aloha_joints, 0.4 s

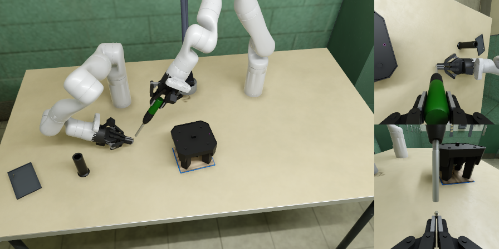R joints -6 69 46 119 114 -101 17, 359 -295 54, 0 88 -47, 100 0 0, 2. L joints 79 29 49 96 -57 59 -8, 359 -150 258, -2 -51 -86, 0 -86 51, 31. Camera 1292 -143 1121, -68 7 -73, 12 99 -1
[1.384, 0.499, 0.854, 1.673, -0.987, 1.023, -0.142, 0.37, -0.110, 1.198, 0.809, 2.071, 1.995, -1.759, 0.300, 0.02]

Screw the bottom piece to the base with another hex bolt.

[1.378, 0.516, 0.839, 1.676, -1.009, 1.004, -0.130, 0.00, -0.110, 1.198, 0.809, 2.071, 1.995, -1.759, 0.301, 0.00]
